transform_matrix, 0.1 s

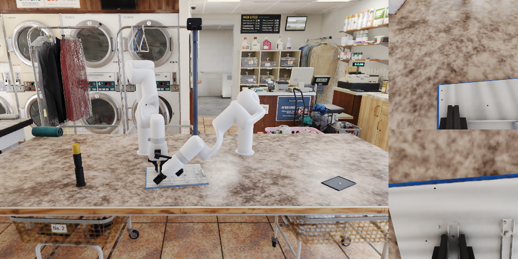R 375 -204 34, -1 -1 -100, -8 100 -1, 11. L 528 -184 39, 8 -73 -68, -100 -8 -3, 0. Camera 1715 -6 627, -96 0 -27, 0 100 0
right matrix: -0.997 -0.081 -0.005 0.375 -0.081 0.997 -0.008 -0.204 0.006 -0.008 -1.000 0.034; gripper: 0.011
left matrix: 0.034 -0.996 0.080 0.528 -0.680 -0.082 -0.729 -0.184 0.733 -0.030 -0.680 0.039; gripper: 0.000

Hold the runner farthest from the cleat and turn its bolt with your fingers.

right matrix: -0.994 -0.108 -0.005 0.376 -0.108 0.994 -0.008 -0.209 0.006 -0.007 -1.000 0.034; gripper: 0.000
left matrix: 0.068 -0.996 0.063 0.522 -0.705 -0.093 -0.703 -0.177 0.705 0.004 -0.709 0.010
